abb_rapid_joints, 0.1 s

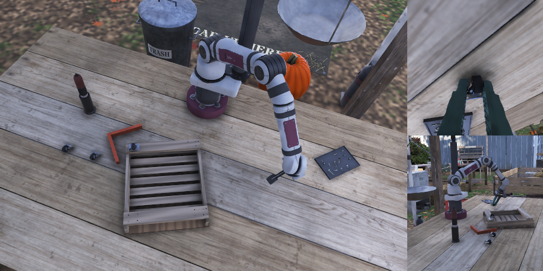R joints -49 57 83 16 67 -125, 191 397 23, -48 17 -86, -68 -70 24, 19. Camera 806 200 986, -54 -13 -83, -33 94 7
MoveAbsJ [-49.3,56.9,83.2,15.7,67.0,-124.6], vmax, fine, tool0;
g_MoveTo 19.3;

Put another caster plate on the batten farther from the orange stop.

MoveAbsJ [-48.5,56.1,83.4,15.0,69.3,-124.4], vmax, fine, tool0;
g_MoveTo 0.5;
